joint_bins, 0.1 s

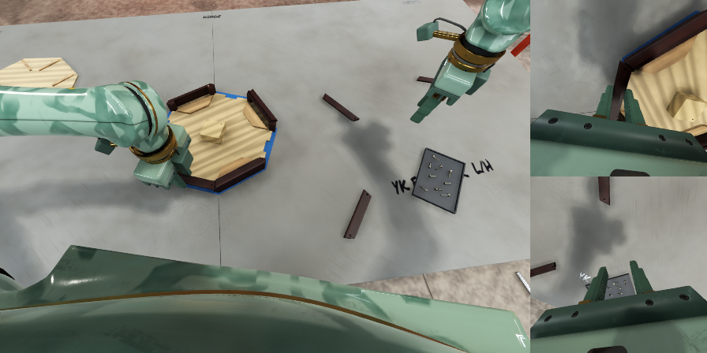R joints 129 38 -139 90 133 -71 173, 559 -288 112, 0 0 -100, 90 -44 0, 40. L joints 81 59 -91 138 101 -104 17, 352 216 49, 2 0 -100, 99 -10 2, 21. Torso joints 238. Base. Camera 171 8 489, 43 6 -90, 14 -99 0

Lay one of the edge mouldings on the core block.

128 128 128 128 128 128 128 92 128 128 128 128 126 128 129 42 128 128 128 128
